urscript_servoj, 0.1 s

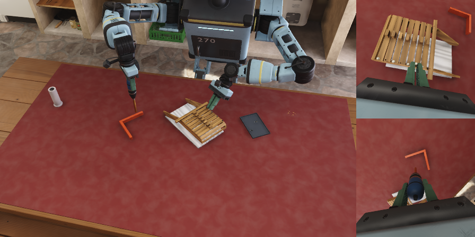R joints 144 45 -107 82 -72 94 -94, 566 -313 294, 0 0 -100, -77 -64 0, 36. L joints 109 34 -103 130 -144 64 -111, 443 29 100, 48 -40 -78, -64 -76 -1, 6. Torso joints 397. Base. Camera 1561 153 1241, -65 -17 -74, -22 97 -3
servoj([2.5046, 0.7814, -1.8719, 1.4366, -1.2625, 1.6391, -1.6444]) # right
rq_move(171) # right
servoj([1.9034, 0.5918, -1.7964, 2.2641, -2.5218, 1.1099, -1.9323]) # left
rq_move(241) # left
set_torso([0.397])
set_base([0.000, 0.000, 0.0000])

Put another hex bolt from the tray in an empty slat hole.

servoj([2.5056, 0.7817, -1.8708, 1.4359, -1.2610, 1.6405, -1.6450]) # right
rq_move(194) # right
servoj([1.8990, 0.5899, -1.7979, 2.2640, -2.5284, 1.1110, -1.9294]) # left
rq_move(255) # left
